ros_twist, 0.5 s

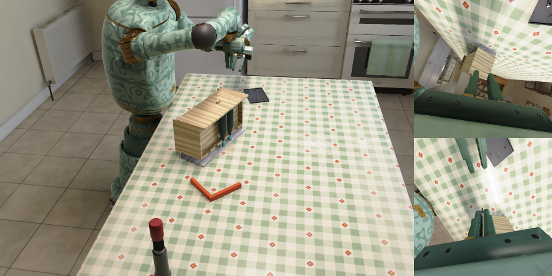R 430 -29 991, 0 1 -100, 100 -9 0, 6. L 449 71 936, -7 -86 -50, 99 0 -13, 20. Base. Camera 699 -1741 1723, -18 82 -54, 98 19 -4

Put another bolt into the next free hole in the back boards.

right_twist: {linear: {x: -0.046, y: -0.210, z: -0.001}, angular: {x: 0.00, y: 0.00, z: 0.00}}
right_gripper: {position: 0.003}
left_twist: {linear: {x: 0.053, y: 0.021, z: -0.068}, angular: {x: 0.38, y: 1.26, z: 0.94}}
left_gripper: {position: 0.020}
cmd_vel: {linear: {x: 0.000, y: 0.000}, angular: {z: 0.000}}
